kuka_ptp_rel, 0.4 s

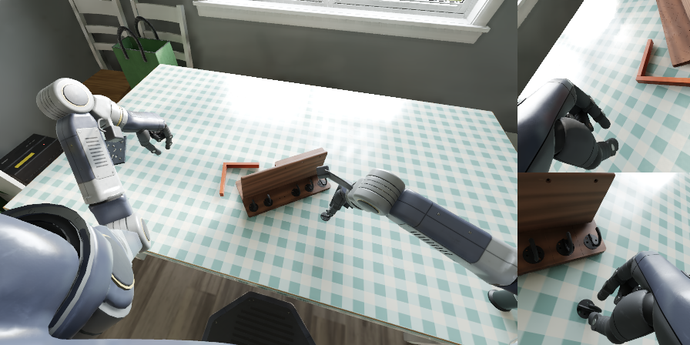R joints 46 63 -97 110 39 -80 82, 443 -111 61, -17 18 -97, 96 -20 -20, 8, tips 15 30 124, 16 62 125, 6 44 74, -10 40 66, -21 39 59. L joints 52 41 -11 95 47 -113 -45, 444 400 169, 0 0 -100, -86 50 0, 5, tips 15 -32 125, 16 -61 125, 6 -44 74, -10 -40 66, -22 -39 59. Torso joints 530. Base. Head 15 53. Camera 105 20 623, 58 16 -80, 26 -97 0

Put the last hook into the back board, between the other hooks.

R: PTP_REL {A1 -0.31, A2 -0.78, A3 -0.27, A4 -1.41, A5 0.54, A6 0.74, A7 -0.83}
R: GRIP(7.9)
L: GRIP(5.2)
